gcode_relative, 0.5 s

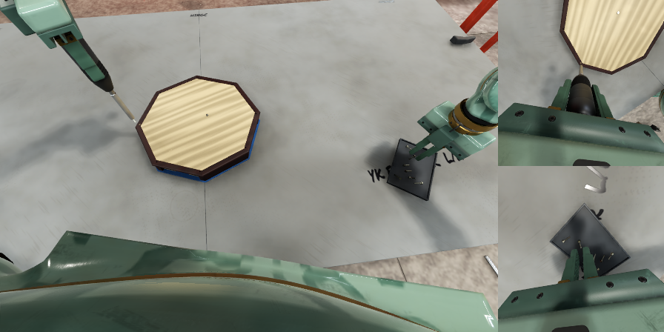R 476 -374 39, 0 0 -100, -80 -60 0, 9. L 460 341 222, 0 0 -100, -75 -66 0, 36. Base. Camera 172 8 487, 43 6 -90, 14 -99 0

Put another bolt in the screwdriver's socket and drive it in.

T1 G91 G1 X0.0 Y0.0 Z0.0 A0.0 B0.0 C0.0 S9.6
T2 G91 G1 X3.3 Y-2.4 Z-11.1 A0.0 B0.0 C0.0 S14.5
